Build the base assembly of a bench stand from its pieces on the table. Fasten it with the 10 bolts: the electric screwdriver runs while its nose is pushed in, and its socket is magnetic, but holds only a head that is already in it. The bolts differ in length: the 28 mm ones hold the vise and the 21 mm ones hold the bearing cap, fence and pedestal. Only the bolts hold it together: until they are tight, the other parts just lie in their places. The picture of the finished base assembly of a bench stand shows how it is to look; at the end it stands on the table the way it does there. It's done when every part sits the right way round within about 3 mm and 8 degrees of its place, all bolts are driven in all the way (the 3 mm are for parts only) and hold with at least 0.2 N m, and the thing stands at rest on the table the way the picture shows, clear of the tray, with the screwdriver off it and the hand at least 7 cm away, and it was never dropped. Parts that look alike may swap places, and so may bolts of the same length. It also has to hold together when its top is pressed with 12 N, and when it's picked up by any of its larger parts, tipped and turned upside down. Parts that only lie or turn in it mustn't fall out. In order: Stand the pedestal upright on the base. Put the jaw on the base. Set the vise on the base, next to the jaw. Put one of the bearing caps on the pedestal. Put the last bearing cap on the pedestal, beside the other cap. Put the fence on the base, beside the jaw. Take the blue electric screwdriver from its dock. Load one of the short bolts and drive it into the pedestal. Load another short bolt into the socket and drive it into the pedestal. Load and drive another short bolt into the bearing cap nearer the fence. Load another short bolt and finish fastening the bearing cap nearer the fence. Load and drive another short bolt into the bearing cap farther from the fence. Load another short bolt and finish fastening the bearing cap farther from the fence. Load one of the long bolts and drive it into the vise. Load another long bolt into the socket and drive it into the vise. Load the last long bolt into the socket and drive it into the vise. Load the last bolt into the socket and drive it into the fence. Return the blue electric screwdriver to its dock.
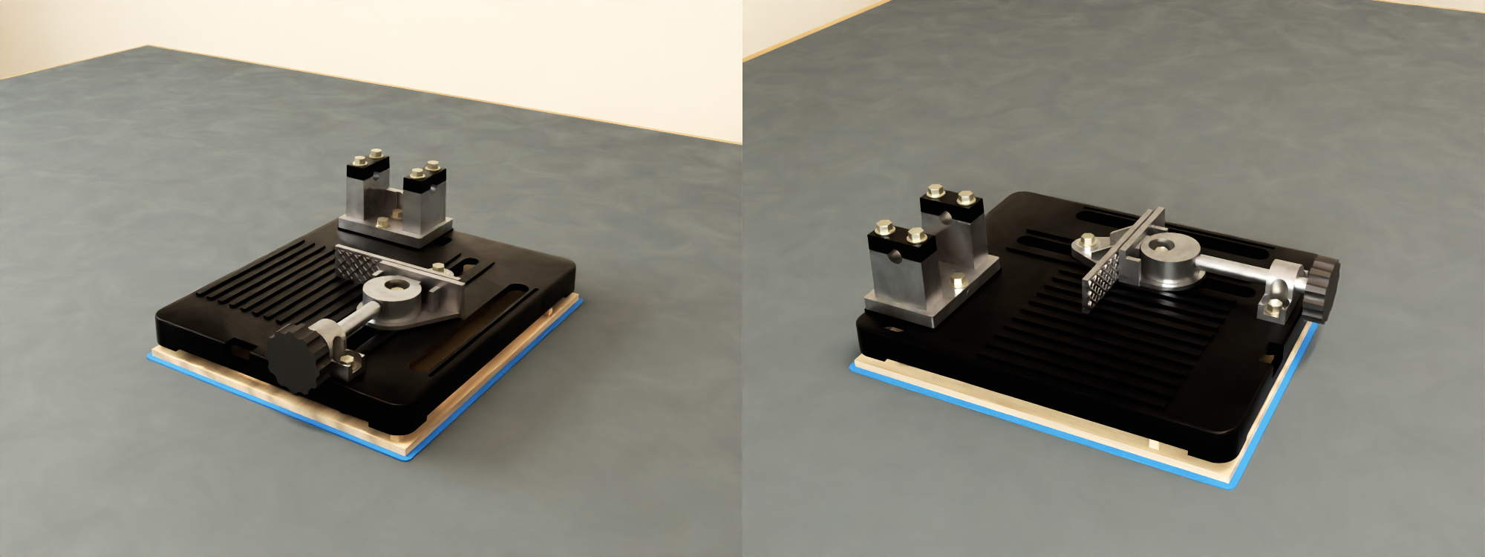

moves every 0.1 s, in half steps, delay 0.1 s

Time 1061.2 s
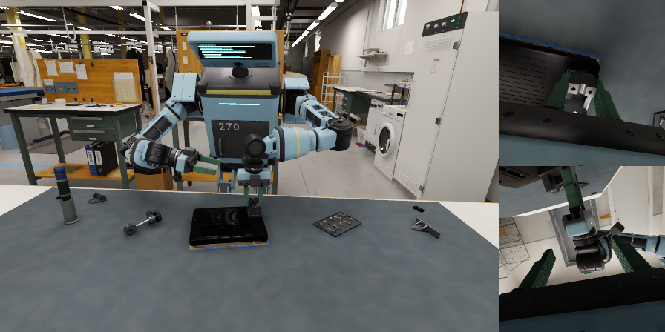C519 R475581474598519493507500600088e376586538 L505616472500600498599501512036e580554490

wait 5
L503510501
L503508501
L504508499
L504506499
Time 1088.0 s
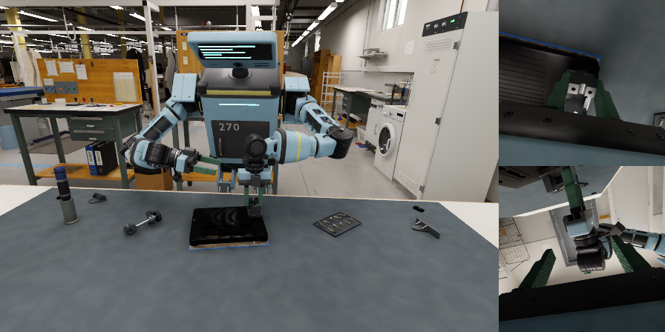C519 R475581474598519493507500600088e375587538 L506616472498600497599502512036e581562492

L502506499
hold
L502506499500500500500
hold
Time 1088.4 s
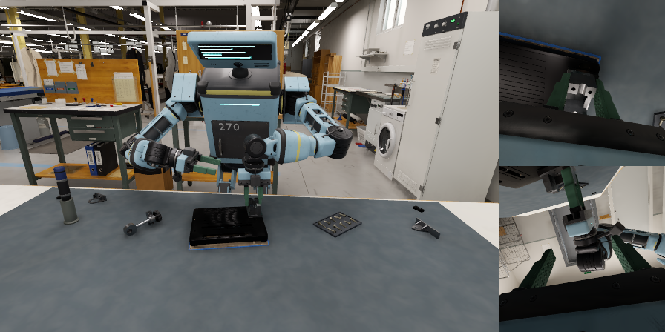C519 R475581474598519493507500600088e375587538 L506616472499600497599501512036e581562492

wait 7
L502508499
hold
hold
hold
L502506499
hold
L504506499
L503506497
L501508497
L499508498
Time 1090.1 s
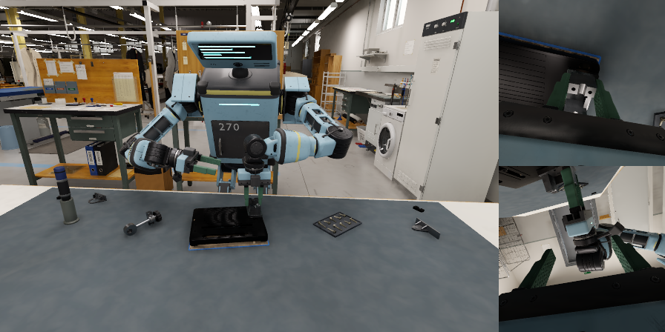C519 R475581474598519493507500600088e375587538 L506616472499600498599501512036e581562492

L499506498
L500506500
hold
L499506503
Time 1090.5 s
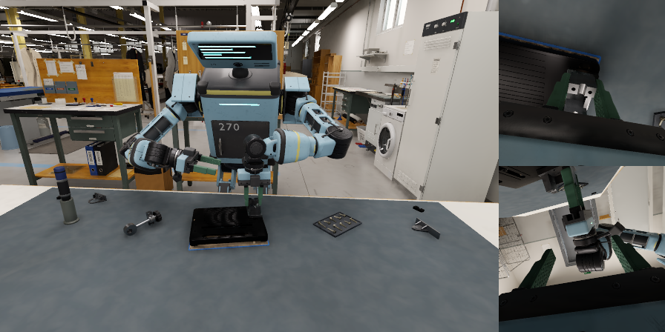C519 R475581474598519493507500600088e375587538 L505616472500600498599501512036e580562492

L501506502
L503508503
hold
L503506503
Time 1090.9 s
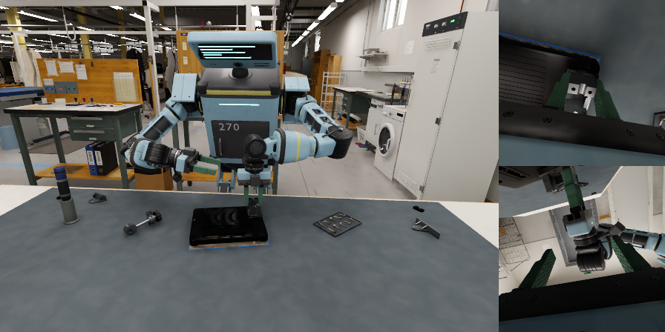C519 R475581474598519493507500600088e375587538 L506616472499600497599501512036e581562492

L505508503
L506508500
hold
L506508498
L507508496
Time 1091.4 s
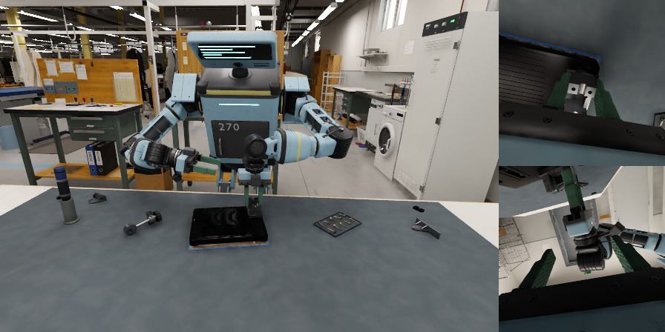C519 R475581474598519493507500600088e375587538 L506616472498600497599502512036e581562492

L504508494
hold
L504506492
L501506491
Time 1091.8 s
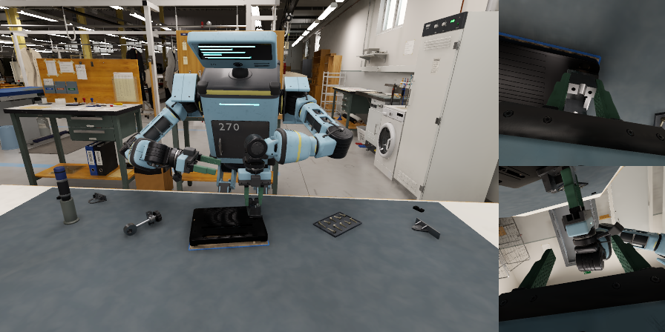C519 R475581474598519493507500600088e375587538 L506616472498600498599502512036e581562492

hold
L500506494
L499506496
L499506498
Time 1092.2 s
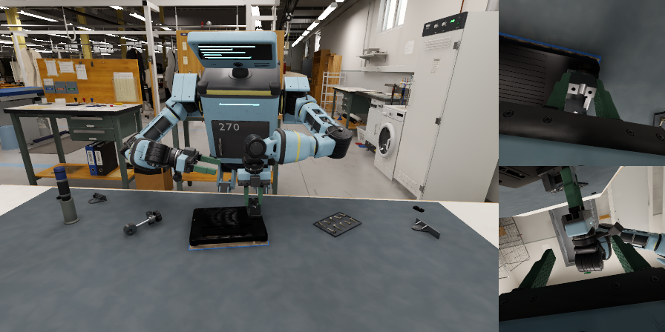C519 R475581474598519493507500600088e375587538 L505616472499600499599501512036e580562492

L500506500496498501500
L501506502
hold
L501508504501500502500
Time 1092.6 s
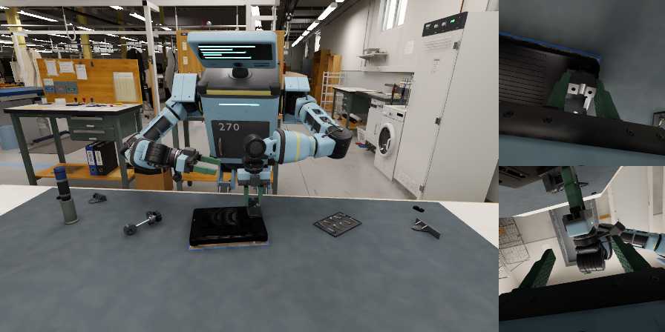C519 R475581474598519493507500600088e375587538 L505616472500600497599501512036e580562492

L499508504501502502500
L499508503
L499506504
L498506507
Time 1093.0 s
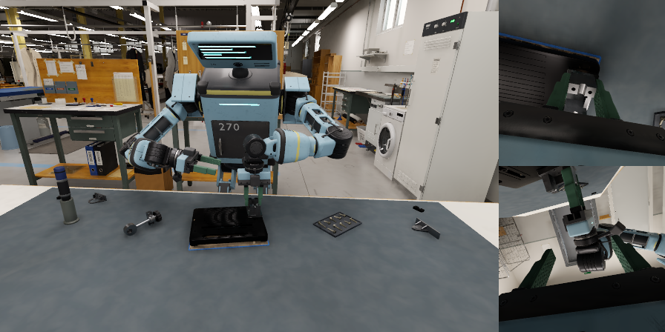C519 R475581474598519493507500600088e375587538 L505616472499600497599501511036e580562492

L498508507
hold
L499508511
hold
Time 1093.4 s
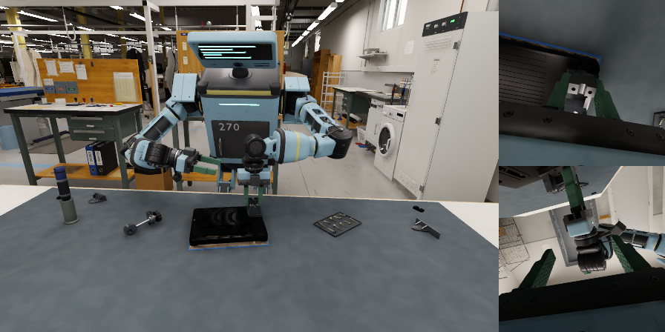C519 R475581474598519493507500600088e375587538 L505616472499600496599501512036e580562492

L500508513
L500508515
L503508516
L502508512502502499500
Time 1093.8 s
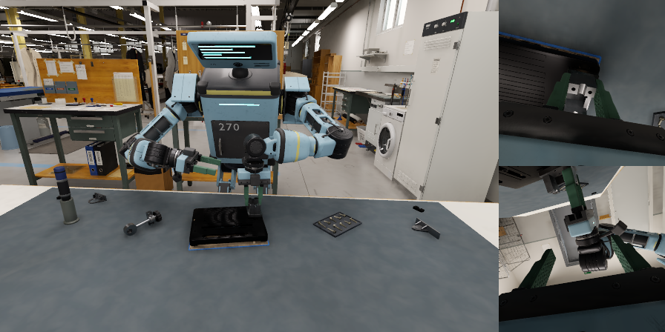C519 R475581474598519493507500600088e375587538 L505616472499600495599502512036e581562492

L502508506501502497500
L501506502501500497500
L502504499503496497500
L501502497
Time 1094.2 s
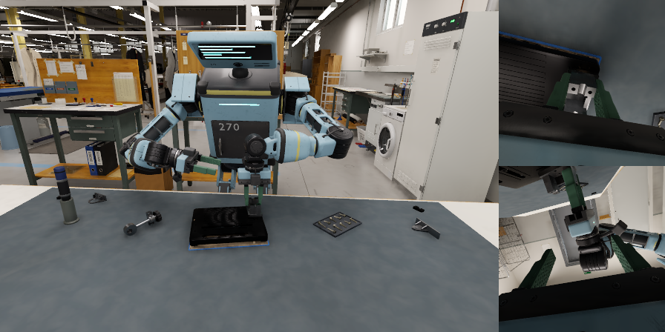C519 R475581474598519493507500600088e375587538 L505616472499600494599502513036e581562492

L499502498500496500500
L500504500
L502506499
hold
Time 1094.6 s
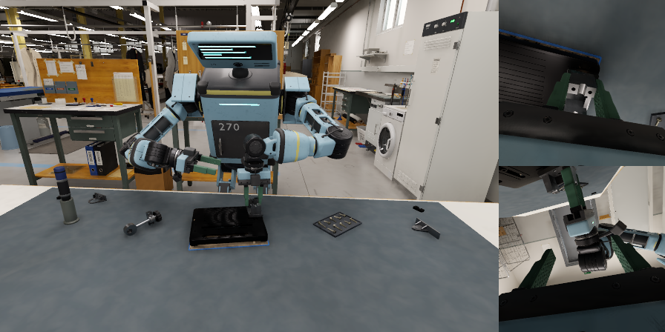C519 R475581474598519493507500600088e375587538 L505616472500600495599501515036e580562492

L502508499500502500500
hold
L500508500
hold
L501506502
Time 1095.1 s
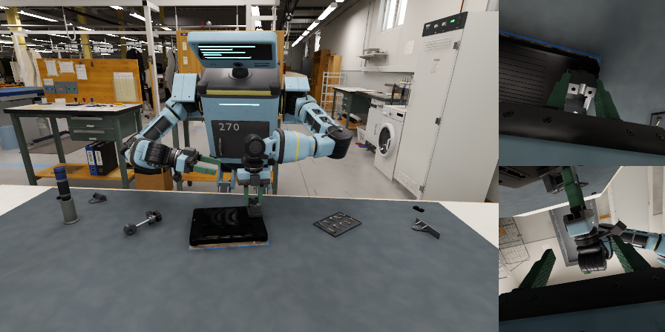C519 R475581474598519493507500600088e375587538 L505616472500600496599500514036e580562492

L502506499
L504506499
L506508498
hold
L508506498
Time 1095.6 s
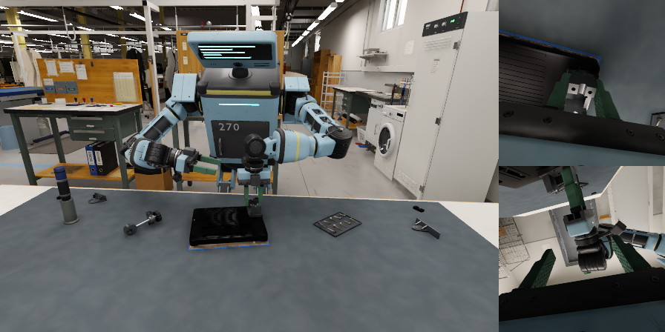C519 R475581474598519493507500600088e375587538 L506616472500600496599501514036e581562492

L509506495
L508508493
L510508491
L512508490
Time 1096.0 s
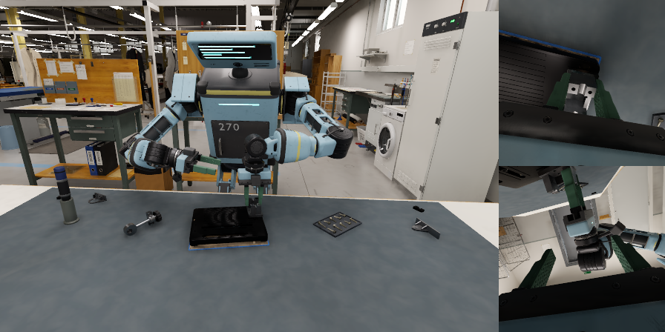C519 R475581474598519493507500600088e375587538 L506616472498600496599502514036e581562492

L510508491
L504508494497498499500
L503506497498498501500
hold
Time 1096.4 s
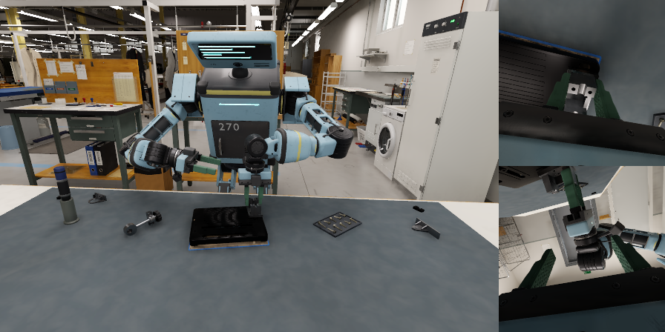C519 R475581474598519493507500600088e375587538 L506616472498600496599503513036e581562493

L501508496
L496506493
L496502493
L495500491
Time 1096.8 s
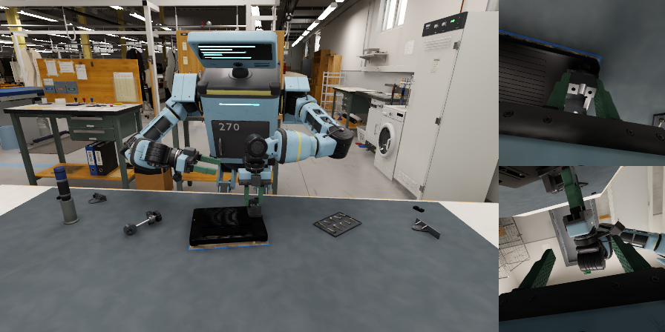C519 R475581474598519493507500600088e376587538 L506616472498600497599503514036e581562492

L493500492
L491502492
L494506496497500503500
L495506497497502503500
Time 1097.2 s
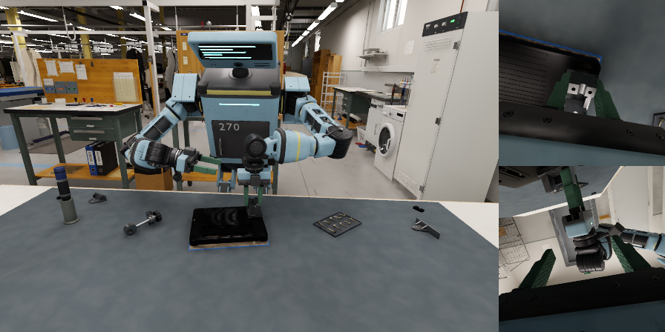C519 R475581474598519493507500600088e376587538 L505615471499600497599502513036e580562492

L497506499497504503500
L499504503498506501500
L501504502
L501504502
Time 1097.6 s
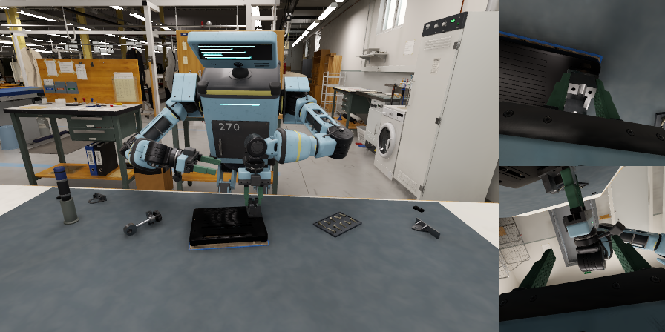C519 R475581474598519493507500600088e375587538 L505616471498600496599503511036e581562492

L498506501
L496506501501500502500
L496508501501498502500
L499508503
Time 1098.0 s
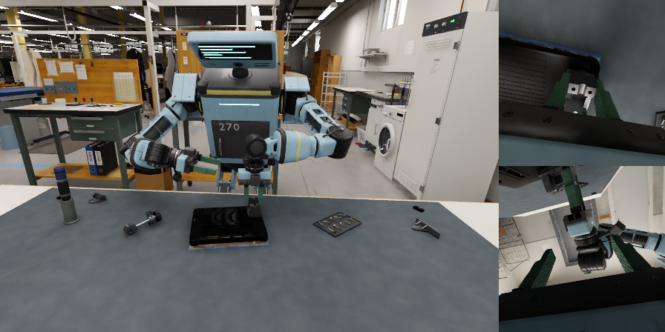C519 R475581474598519493507500600088e375587538 L505616472498600496599502511036e581562492

L499506503501498502500
hold
L501506502501500502500
L503506497501502502500
hold
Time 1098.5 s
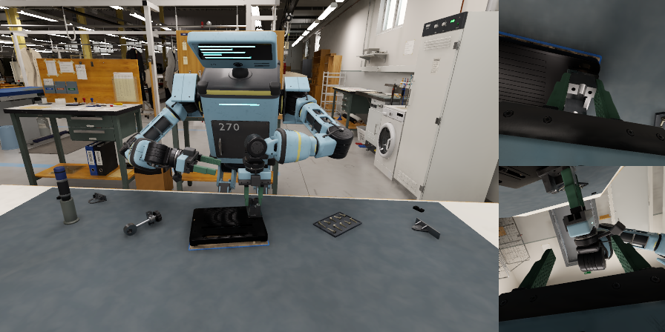C519 R475581474598519493507500600088e375587538 L505616472498600496599503511036e581562492

hold
L501508496
hold
L501506496
hold
L499506496
L499506498
hold
L500506500
L503506501
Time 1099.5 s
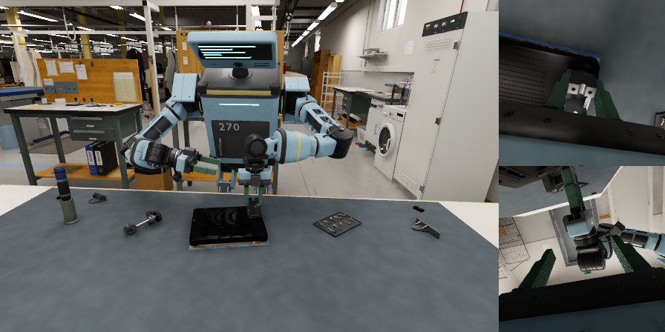C519 R475581474598519493507500600088e375587538 L506616472498600496599502511036e581562492

L503506503
hold
L505506503
L505508503
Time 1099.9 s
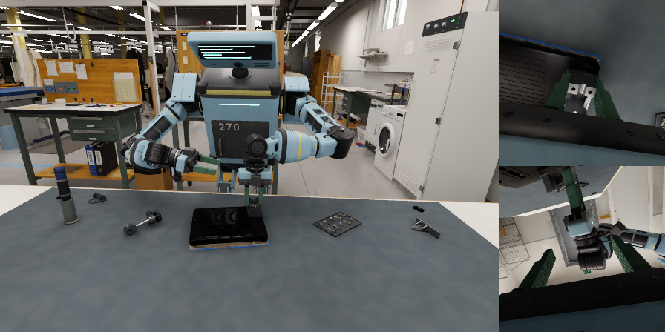C519 R475581474598519493507500600088e375587538 L506616472497600496599503511036e582562493

L507508502
L506508500
hold
L504506501499502498500
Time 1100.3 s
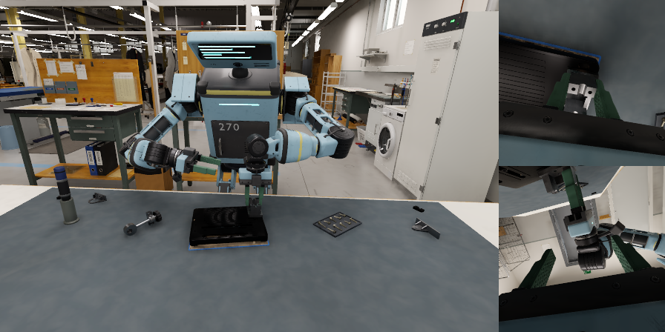C519 R475581474598519493507500600088e375587538 L506616472497600496599504511036e582562493

L506506500499504498500
L506508500
L506508500499498498500
L506508500499494498500
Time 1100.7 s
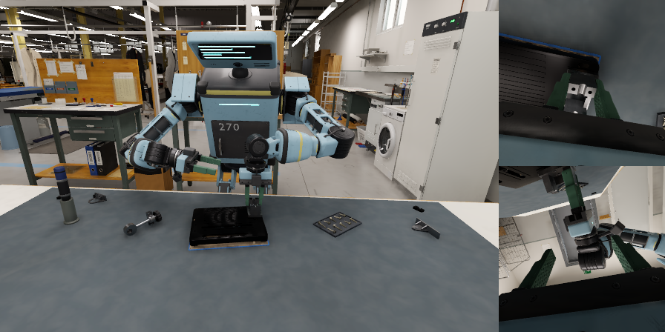C519 R475581474598519493507500600088e375587538 L506616472496600496599504510036e583562493

L506508498
L506506498501500497500
L506506498499506498500
hold
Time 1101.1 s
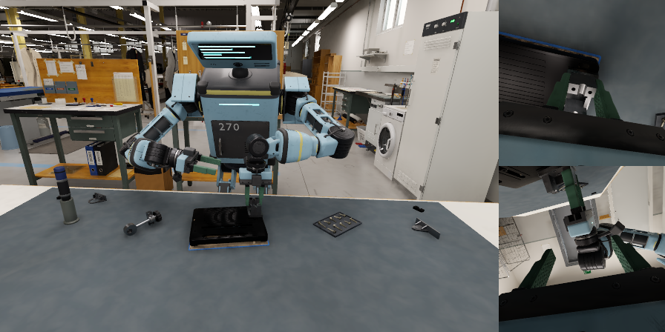C519 R475581474598519493507500600088e375587538 L506616472496600496599504511036e582562493

L506508498499498498500
L506508498501494497500
L506508500501494497500
L508506498
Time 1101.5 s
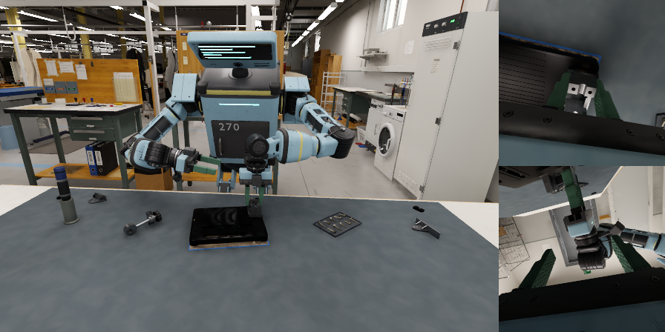C519 R475581474598519493507500600088e375587538 L506616472496600496599504511036e583562493

L505508496499500498500
hold
L508506498
L505506496501502497500
L504506494501504497500
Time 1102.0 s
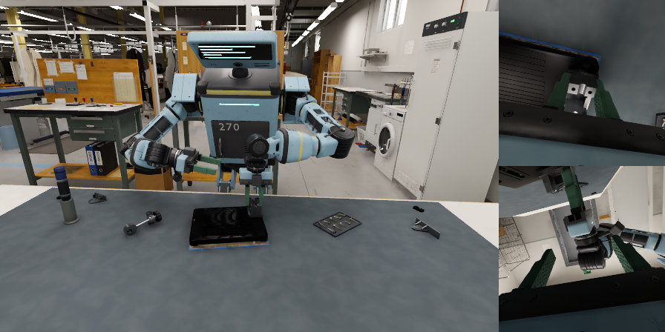C519 R475581474598519493507500600088e375587538 L506616472496600496599505510036e583562493

L503508495499500498500
L501508496499496498500
L501506496499492498500
L501506496
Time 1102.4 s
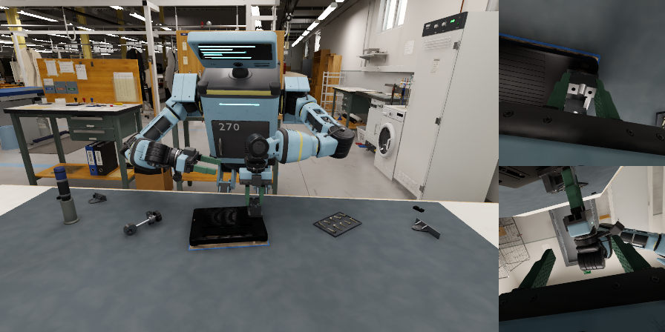C519 R475581474598519493507500600088e375587538 L506615472497600496599504510036e582562493

L501506497500502500500
L502506499500506500500
L504506499
L504506499500500500500
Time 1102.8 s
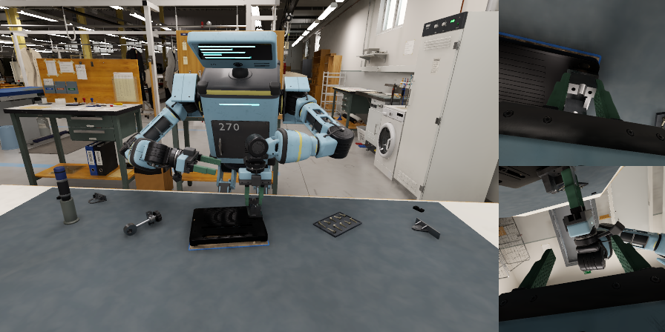C519 R475581474598519493507500600088e375587538 L506616472497600496599503510036e582562493

L504508499500498500500
L502508499499496498500
L502506499499496498500
hold
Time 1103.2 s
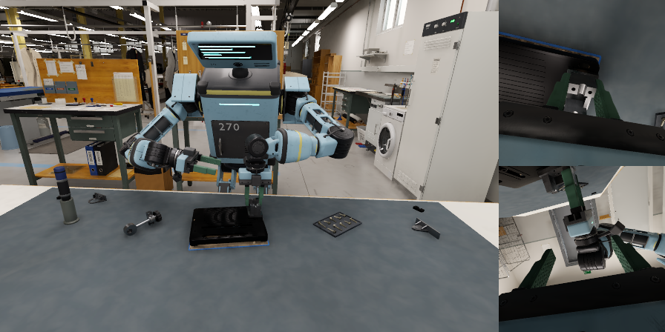C519 R475581474598519493507500600088e375587538 L506616472497600496599503511036e582562493

L503506501
L504506501500496500500
L506508500
L506508500500502500500
L505506503
